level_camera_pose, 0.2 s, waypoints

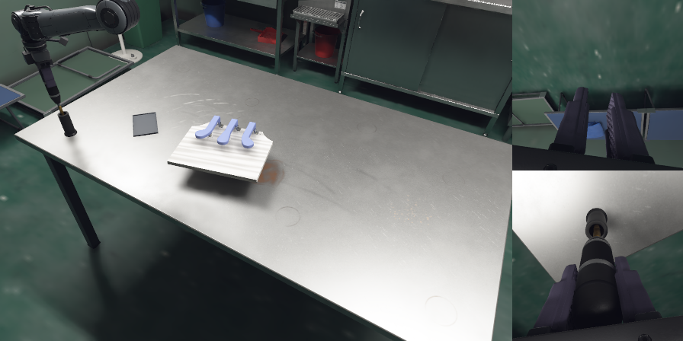R -729 666 1185, -3 100 -2, 64 0 -77, 36. L -1083 716 1049, -27 91 33, -78 0 -63, 22. Base. Camera 900, 1 68 74, 100 -1 0
R318667546497600498564500423036 L229679512473591533422500437022 B500500500

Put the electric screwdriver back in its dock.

R318672546497600498564501423000
